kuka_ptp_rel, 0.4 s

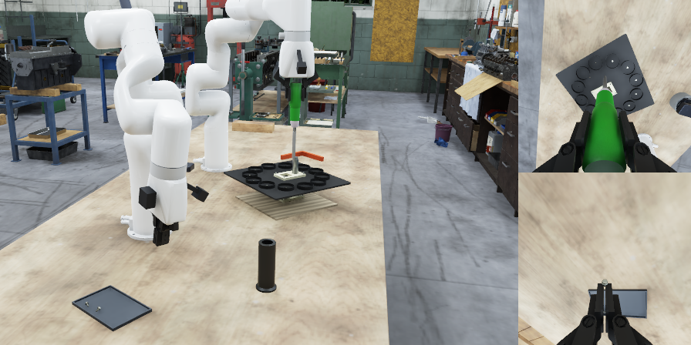R joints -39 -16 -18 149 -13 56 -101, 211 -603 128, -16 8 -98, 78 -60 -18, 2. L joints 56 13 -11 77 2 91 -27, 424 -60 377, 1 1 -100, -96 -29 -1, 34. Camera 630 -1581 596, -19 94 -29, 98 21 2

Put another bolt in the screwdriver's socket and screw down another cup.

R: PTP_REL {A1 7.83, A2 -1.59, A3 2.67, A4 -1.07, A5 11.05, A6 11.14, A7 -5.34}
R: GRIP(0.0)
L: GRIP(0.0)
